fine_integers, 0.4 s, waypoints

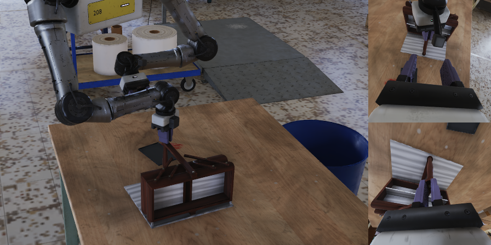R 323 23 183, 1 0 -100, -12 99 0, 10. L 168 61 269, 82 -26 -50, -31 -95 0, 54. Base. Camera 1549 -1257 1174, -59 66 -46, 74 67 2
32311,2305,18297,-1916,31276,-14,1003,16788,6066,26891,25658,-4061,14787,5437,0,0,0

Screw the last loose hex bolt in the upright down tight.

32321,2407,18358,-15936,27031,24,1002,16868,5990,26878,25664,-4059,14778,5437,-6,-6,-3
